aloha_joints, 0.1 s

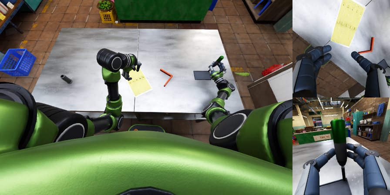R joints 44 27 45 96 -75 -19, 691 -547 884, 99 -16 1, -16 -99 -1, 23, tips 0 -21 145, 12 19 146, -12 19 146. L joints -12 8 144 21 -105 160, 448 102 1045, 17 -3 -99, 70 -70 14, 50, tips 0 34 145, 12 -33 146, -12 -32 146. Torso joints 597. Base. Camera 90 1 1577, 36 2 -93, 6 -100 0
[-0.212, 0.136, 2.511, 0.363, -1.839, 2.790, 0.39, 0.000, 0.034, 0.145, 0.012, -0.033, 0.146, -0.012, -0.032, 0.146, 0.760, 0.478, 0.785, 1.669, -1.312, -0.324, 0.18, 0.000, -0.021, 0.145, 0.012, 0.019, 0.146, -0.012, 0.019, 0.146, 0.597, 0.000, 0.000, 0.000]

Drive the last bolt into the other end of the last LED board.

[-0.212, 0.135, 2.511, 0.364, -1.839, 2.790, 0.39, 0.000, 0.033, 0.145, 0.012, -0.032, 0.146, -0.012, -0.033, 0.146, 0.760, 0.437, 0.850, 1.671, -1.285, -0.300, 0.07, 0.000, 0.000, 0.138, 0.012, 0.001, 0.139, -0.012, 0.003, 0.139, 0.597, 0.000, 0.000, 0.000]
